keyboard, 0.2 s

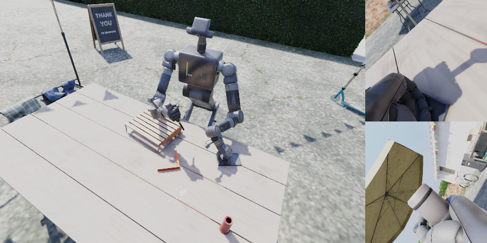R 30 622 863, 86 -51 6, 1 -10 -100, 0, tips 35 63 103, 20 36 70, 6 34 70, -9 30 66, -21 29 65. L 302 950 738, 3 100 -3, -81 4 58, 0, tips 18 -40 104, 19 -54 106, 7 -45 63, -10 -43 56, -22 -41 51. Base. Camera 948, 3 65 76, 100 -5 0

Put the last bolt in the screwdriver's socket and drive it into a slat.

R> a1 w1 L> a1 thumb 1 -1 0 index 1 2 0
